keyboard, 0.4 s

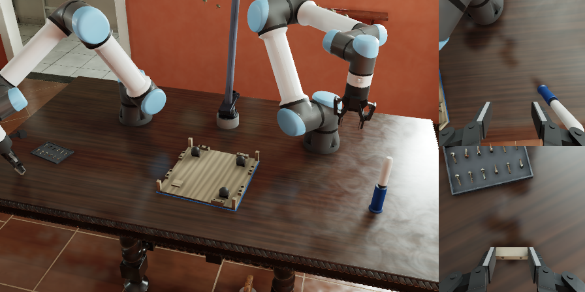R -755 1027 1380, 19 96 21, 73 0 -68, 45. L 448 799 1325, 0 100 0, 94 0 -33, 56. Camera 1075, 0 56 83, 100 -1 0

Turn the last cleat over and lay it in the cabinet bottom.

R> a5 f2 s5 i12 l12 x11
